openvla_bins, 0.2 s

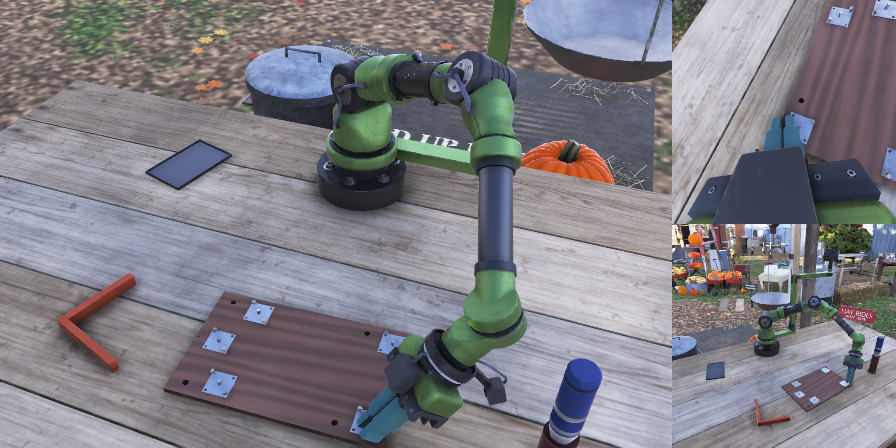R 46 253 810, -61 69 39, -22 -62 75, 6. Camera 1502, -1 -77 -64

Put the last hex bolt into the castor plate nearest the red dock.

128 128 128 126 126 132 19
